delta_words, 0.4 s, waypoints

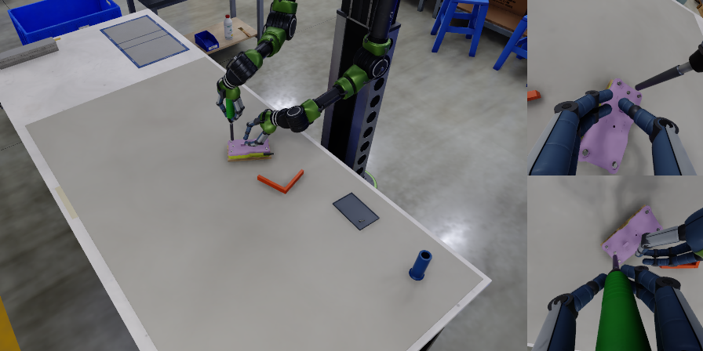R -127 1033 1298, 1 100 -2, 87 -2 -50, 17, tips 0 -17 146, 12 16 147, -12 17 146. L -63 1130 1264, -68 73 -6, -43 -33 84, 7, tips 0 13 145, 12 -12 147, -12 -11 147. Base. Camera 1995, 0 73 69, 100 0 0

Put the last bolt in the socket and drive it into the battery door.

R up 1 close 15t500510497i500495498m500489496 L right 133 down 14 near 94 cw 2 tipright 15 open 1t500500500i500499501m500500500 B500500500
